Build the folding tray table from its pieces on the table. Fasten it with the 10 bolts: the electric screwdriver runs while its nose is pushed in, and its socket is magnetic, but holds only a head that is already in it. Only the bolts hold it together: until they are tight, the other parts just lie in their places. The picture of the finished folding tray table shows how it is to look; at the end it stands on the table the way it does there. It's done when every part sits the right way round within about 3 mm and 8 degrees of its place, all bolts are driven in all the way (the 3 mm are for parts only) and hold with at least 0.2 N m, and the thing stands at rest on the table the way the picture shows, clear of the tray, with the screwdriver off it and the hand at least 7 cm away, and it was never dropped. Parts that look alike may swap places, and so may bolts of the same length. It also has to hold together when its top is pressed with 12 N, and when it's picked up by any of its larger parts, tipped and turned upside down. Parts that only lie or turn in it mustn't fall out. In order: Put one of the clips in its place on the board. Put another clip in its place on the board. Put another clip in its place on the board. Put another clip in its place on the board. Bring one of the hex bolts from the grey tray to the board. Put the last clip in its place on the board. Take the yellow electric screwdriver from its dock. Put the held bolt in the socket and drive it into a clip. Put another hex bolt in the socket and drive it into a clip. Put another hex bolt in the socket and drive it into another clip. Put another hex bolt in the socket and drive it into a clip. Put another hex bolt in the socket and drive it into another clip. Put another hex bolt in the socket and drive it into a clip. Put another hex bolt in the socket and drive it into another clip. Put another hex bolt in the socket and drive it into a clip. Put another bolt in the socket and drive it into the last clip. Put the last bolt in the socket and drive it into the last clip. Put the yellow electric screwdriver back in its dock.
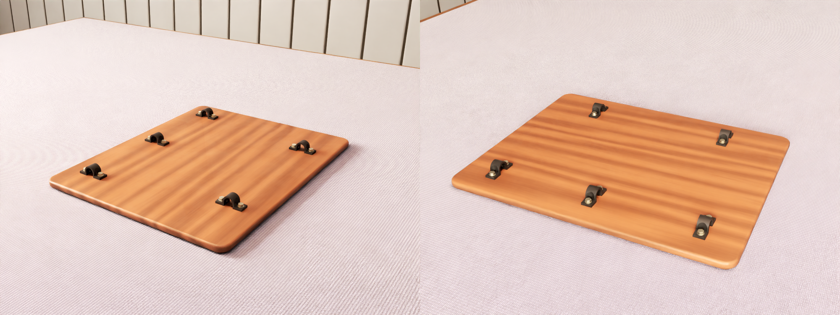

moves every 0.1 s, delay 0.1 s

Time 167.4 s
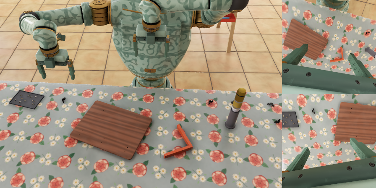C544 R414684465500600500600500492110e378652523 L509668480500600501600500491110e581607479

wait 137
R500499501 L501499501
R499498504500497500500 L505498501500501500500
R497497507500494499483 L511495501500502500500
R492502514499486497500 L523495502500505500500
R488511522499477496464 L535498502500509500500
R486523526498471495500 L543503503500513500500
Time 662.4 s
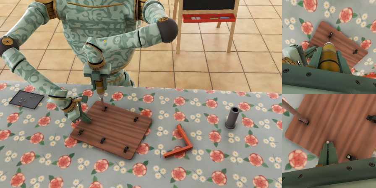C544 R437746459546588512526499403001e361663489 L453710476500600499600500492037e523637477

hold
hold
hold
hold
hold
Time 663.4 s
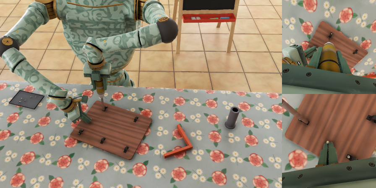C544 R437746459546588512526499403001e361663489 L453711476500600499600500492037e523637477

L500500500
L500500500
hold
hold
hold
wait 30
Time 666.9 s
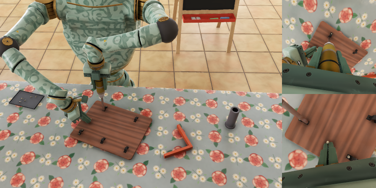C544 R437746459546588512526499403001e361663489 L453710476500600499600500492037e523637478

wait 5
L500502500
L500503500
L500503500
hold
hold
hold
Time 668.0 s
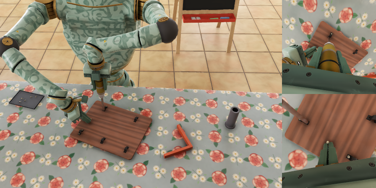C544 R437746459546588512526499403001e361663489 L453711476500600499600500492037e523637477

hold
hold
L500502500
hold
hold
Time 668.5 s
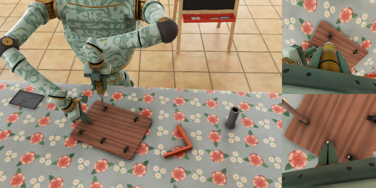C544 R437746459546588512526499403001e361663489 L453711476500600499600500492037e523637477

L500502501
hold
L500502500
hold
hold
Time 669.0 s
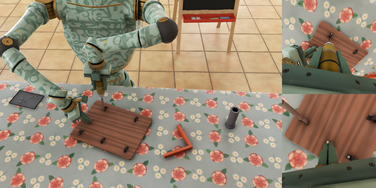C544 R437746459546588512526499403001e361663489 L453711476500600499600500492037e523637477

hold
L500502500
hold
hold
hold
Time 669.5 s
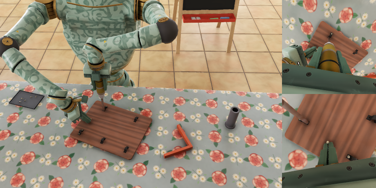C544 R437746459546588512526499403001e361663489 L453711476500600499600500492037e523637477

hold
hold
hold
hold
hold
